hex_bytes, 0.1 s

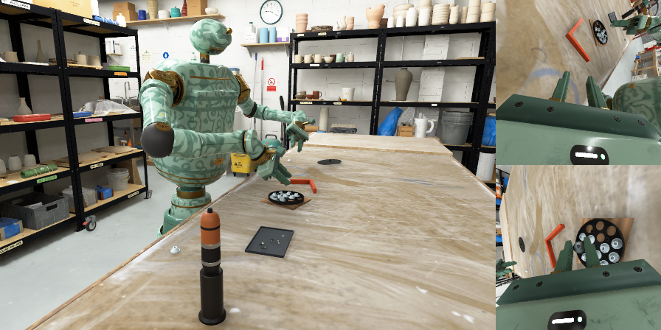R 137 299 1079, 67 67 32, -21 59 -78, 22. L 229 261 1497, -15 55 -82, -81 -55 -23, 32. Base. Camera 385, 0 23 97, 100 0 0

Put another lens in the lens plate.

7FD82882D7AF809623D7F74D79C72E81F7EA891B65800800800
